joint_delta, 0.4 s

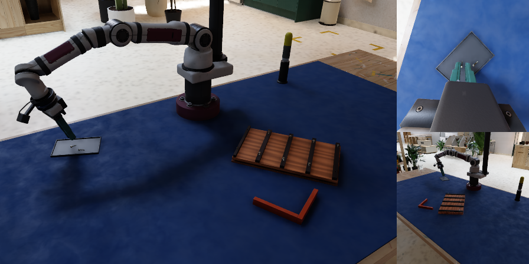R joints 86 72 39 -39 107 134, 16 -489 51, -10 32 -94, 96 28 0, 10. Camera 1036 -634 653, -72 45 -53, 52 85 1

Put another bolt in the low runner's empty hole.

R501537445484534497500
